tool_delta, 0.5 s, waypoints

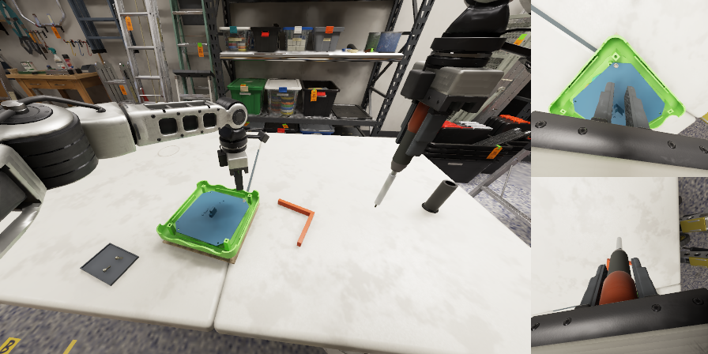R 262 150 292, 0 100 0, -15 0 -99, 35. L -80 342 406, 0 100 0, 27 0 -96, 17. Base. Head -6 38. Camera 474, 0 62 79, 100 0 0

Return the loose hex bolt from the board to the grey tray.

R500500499500500500466 L498494527500500474500 B500500500 E500500
